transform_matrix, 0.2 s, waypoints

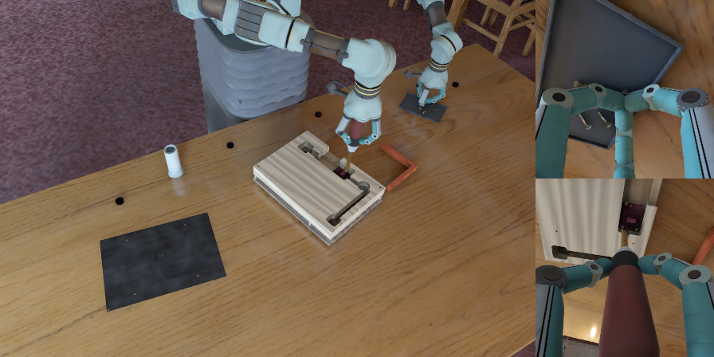R 620 11 224, 1 1 -100, 8 100 1, 26, tips 0 -22 145, 21 11 146, -14 9 143. L 414 497 2, 0 0 -100, -100 5 0, 0, tips 0 8 132, 7 -4 132, -6 -4 132. Base. Camera 1208 -554 1002, -56 30 -77, 45 89 1
right matrix: -0.997 0.082 0.005 0.620 0.082 0.997 0.009 0.011 -0.005 0.010 -1.000 0.224; gripper: 0.026; thumb: 0.000 -0.022 0.145; index: 0.021 0.011 0.146; middle: -0.014 0.009 0.143
left matrix: -0.050 -0.999 0.000 0.414 -0.999 0.050 -0.002 0.497 0.002 0.000 -1.000 0.002; gripper: 0.000; thumb: 0.000 0.008 0.132; index: 0.007 -0.004 0.132; middle: -0.006 -0.004 0.132
base: 0.000 0.000 0.000

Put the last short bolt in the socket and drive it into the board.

right matrix: -0.996 0.091 0.004 0.596 0.091 0.996 0.008 0.025 -0.003 0.008 -1.000 0.263; gripper: 0.011; thumb: -0.001 0.001 0.133; index: -0.011 -0.009 0.123; middle: 0.012 -0.004 0.125
left matrix: -0.051 -0.999 0.000 0.414 -0.999 0.051 -0.002 0.497 0.002 -0.001 -1.000 0.010; thumb: 0.000 0.005 0.130; index: 0.003 -0.002 0.130; middle: -0.002 -0.002 0.129
